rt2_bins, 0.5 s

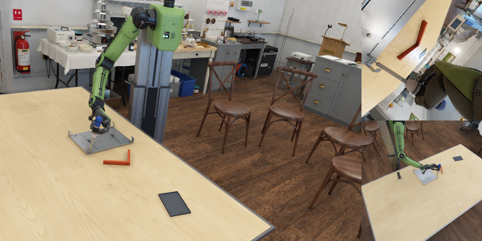R 470 -443 912, 82 -57 -4, 54 81 -23, 26, tips 16 28 123, 23 69 125, 6 69 124, -10 43 56. Base. Camera 1931 -653 1657, -83 38 -40, 35 93 15

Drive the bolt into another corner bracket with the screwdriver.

0 131 127 124 129 132 124 224 128 128 128 128 128 128 128 128 128 128 128 128 128 128 128
